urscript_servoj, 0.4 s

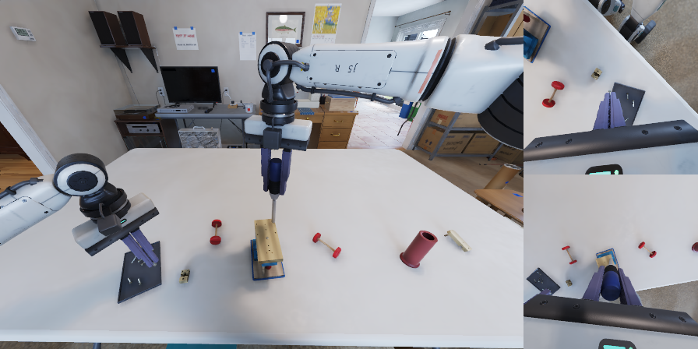R joints 119 9 -105 68 -60 92 76, 508 -33 235, 1 0 -100, -35 -94 0, 30. L joints 55 59 -46 114 83 -103 99, 414 281 79, 1 -10 -99, -78 62 -7, 2. Torso joints 267. Base. Camera 158 0 497, 84 0 -54, 0 -100 0
servoj([2.0703, 0.1545, -1.8381, 1.1872, -1.0545, 1.5972, 1.3310]) # right
rq_move(195) # right
servoj([0.9659, 1.0307, -0.8113, 1.9827, 1.4411, -1.8064, 1.7204]) # left
rq_move(252) # left
set_torso([0.267])
set_base([0.000, 0.000, 0.0000])

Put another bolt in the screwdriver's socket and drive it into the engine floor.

servoj([2.0564, 0.1550, -1.8443, 1.1903, -1.0594, 1.5853, 1.3290]) # right
rq_move(255) # right
servoj([1.0082, 0.9642, -0.6818, 1.9326, 1.6429, -1.7478, 1.9930]) # left
rq_move(255) # left
set_base([0.000, 0.000, 0.0002])
